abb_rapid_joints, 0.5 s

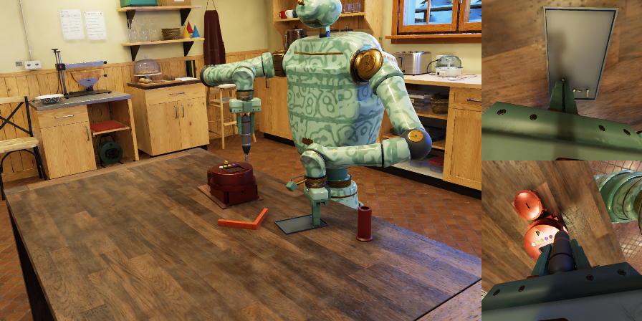R joints 87 40 -84 132 121 -115 60, 343 -132 244, 3 1 -100, -94 35 -3, 36. L joints 26 49 -49 111 78 -103 -127, 359 265 16, 0 0 -100, -46 -89 1, 2. Torso joints 350. Base. Camera 1244 1215 615, -52 -80 -29, -83 56 -6
T_ROB_R: MoveAbsJ [87.3,40.3,-84.2,132.2,121.3,-115.5,60.0], vmax, fine, tool0;
T_ROB_R: g_MoveTo 35.6;
T_ROB_L: MoveAbsJ [25.6,48.7,-49.1,111.1,77.9,-103.3,-127.2], vmax, fine, tool0;
T_ROB_L: g_MoveTo 1.7;
Set_torso [349.9];
Set_base [0.0,0.0,0.0];

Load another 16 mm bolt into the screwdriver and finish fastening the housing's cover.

T_ROB_R: MoveAbsJ [86.9,40.0,-84.5,131.7,120.9,-115.5,59.8], vmax, fine, tool0;
T_ROB_R: g_MoveTo 25.6;
T_ROB_L: MoveAbsJ [25.6,48.7,-49.2,111.1,77.9,-103.3,-127.2], vmax, fine, tool0;
T_ROB_L: g_MoveTo 0.0;
Set_base [0.0,0.2,0.0];
